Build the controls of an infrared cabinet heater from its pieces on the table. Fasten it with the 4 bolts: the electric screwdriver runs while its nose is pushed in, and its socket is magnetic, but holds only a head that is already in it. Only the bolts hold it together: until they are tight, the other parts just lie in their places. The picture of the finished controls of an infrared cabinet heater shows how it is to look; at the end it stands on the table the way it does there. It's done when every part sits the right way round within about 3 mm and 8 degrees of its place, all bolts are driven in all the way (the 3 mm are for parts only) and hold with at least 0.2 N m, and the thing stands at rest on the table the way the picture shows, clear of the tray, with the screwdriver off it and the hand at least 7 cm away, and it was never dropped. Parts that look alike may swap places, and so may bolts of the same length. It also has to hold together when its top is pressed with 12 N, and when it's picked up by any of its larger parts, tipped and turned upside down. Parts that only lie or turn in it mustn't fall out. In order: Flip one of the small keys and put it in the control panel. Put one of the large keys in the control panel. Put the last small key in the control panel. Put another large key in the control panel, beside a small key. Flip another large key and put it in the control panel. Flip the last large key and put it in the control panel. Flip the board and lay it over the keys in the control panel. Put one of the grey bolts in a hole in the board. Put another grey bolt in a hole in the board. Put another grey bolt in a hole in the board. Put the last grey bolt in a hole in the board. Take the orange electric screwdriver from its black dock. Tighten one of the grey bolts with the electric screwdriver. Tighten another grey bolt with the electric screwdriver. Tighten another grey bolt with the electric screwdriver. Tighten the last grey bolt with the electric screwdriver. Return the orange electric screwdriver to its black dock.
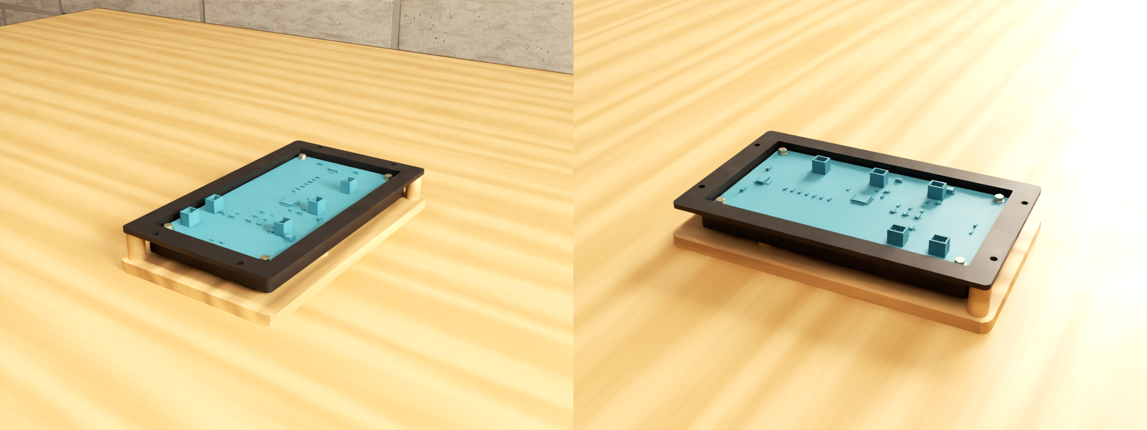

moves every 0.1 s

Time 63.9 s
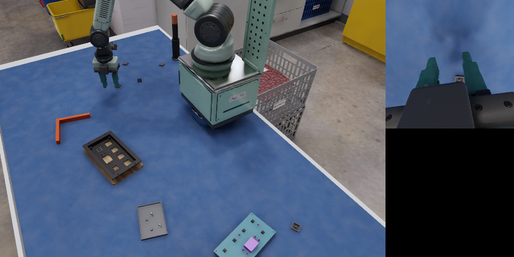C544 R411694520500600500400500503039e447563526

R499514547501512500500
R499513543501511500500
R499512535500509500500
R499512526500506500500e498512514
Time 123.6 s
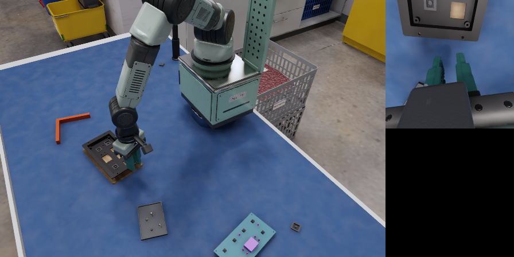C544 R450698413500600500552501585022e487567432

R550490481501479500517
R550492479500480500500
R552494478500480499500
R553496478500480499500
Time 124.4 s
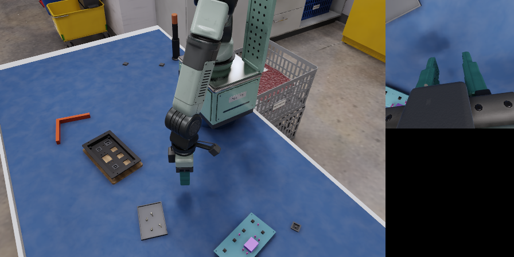C544 R496693396500600500493500600039e516562429

R550500480500481500500
R551501479500481500500
R551501479500481500500
R551502478500482500500
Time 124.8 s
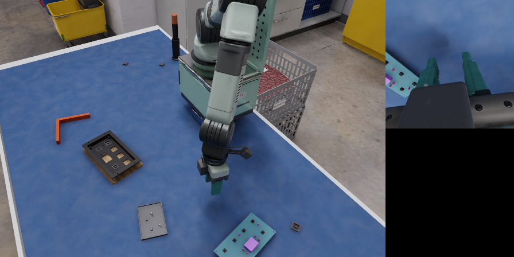C544 R514693389500600500470500595039e529564428

R553502478500482500500
R553504478500481499500
R552505479500481499500
R551506480500482500500
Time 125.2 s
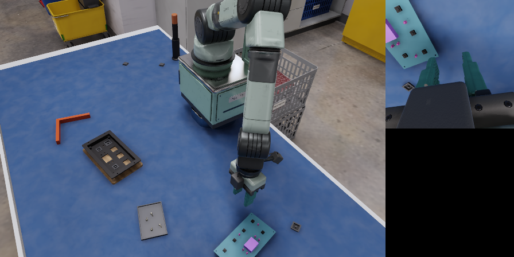C544 R539694379500600501442500582039e541570427

R549507480500483500500
R551509480500482500500
R549511481500483500500
R547510482500484500500
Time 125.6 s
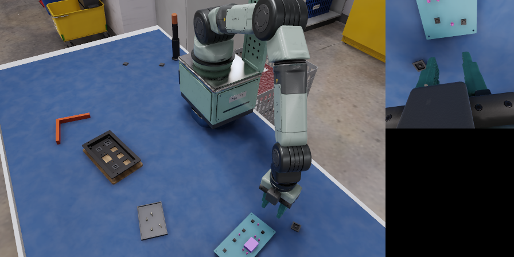C544 R560698371499600501424499565039e551580426

R542509483499486499500
R535509486499488499500
R525510490500491500500
R513510495500495500500
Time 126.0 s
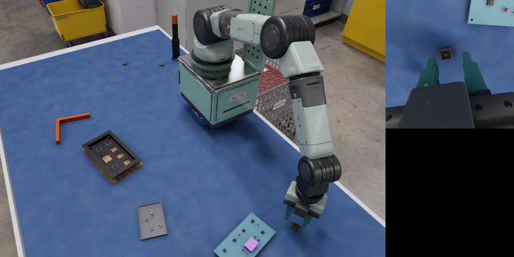C544 R573701365500600501414499552039e557590424

R505511498
R500508499
hold
hold
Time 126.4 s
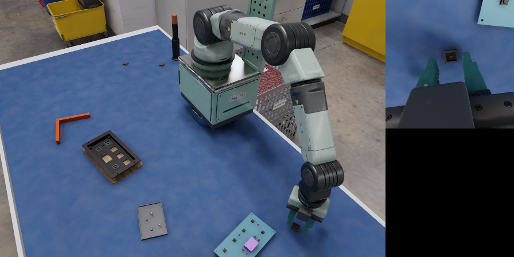C544 R576705364500600501413499549039e558593423

hold
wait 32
R500505500500502500500
R500511500499503500500
R500512500499503500500
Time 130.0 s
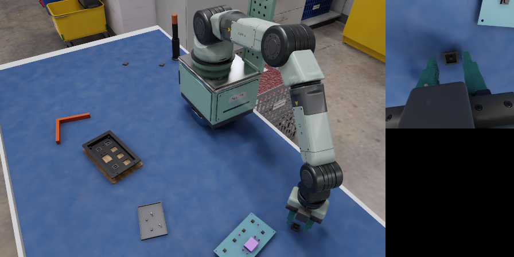C544 R576707364500600500414500551039e558594423

R500510500
R499508500500501500500
R499508500
hold
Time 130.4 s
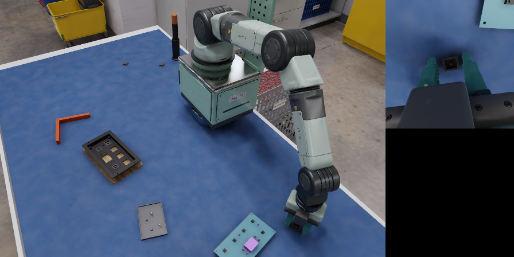C544 R575711365500600500415500553039e558597423

R500502500
hold
R500500500500500500483
hold
hold
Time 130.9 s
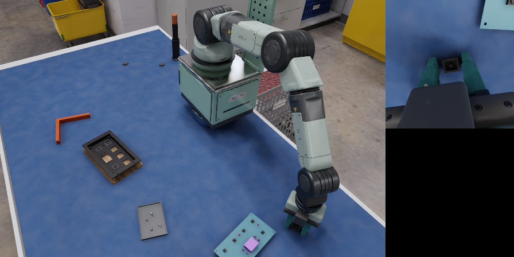C544 R575711365500600500415500553036e558598422

hold
R500500500500500500495
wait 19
R500499500
R500493500
R498485501
